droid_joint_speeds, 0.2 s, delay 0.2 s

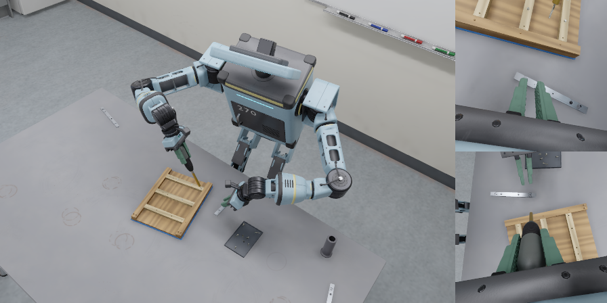R joints 100 44 -61 107 -82 85 -36, 489 -134 998, -1 48 -88, 99 11 5, 31. L joints 92 40 -81 103 -92 56 -26, 482 58 835, 1 -59 -81, -99 -10 7, 15. Torso joints 408. Base. Camera 1486 517 2212, -65 -30 -70, -48 87 7

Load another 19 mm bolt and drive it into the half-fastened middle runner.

[0.18, -0.11, -0.22, -0.20, -0.20, 0.27, 1.42, 1.00, 0.28, 0.16, -0.31, -0.04, -0.24, 0.54, 0.47, 0.91, 0.007, 0.000, 0.000, 0.00]
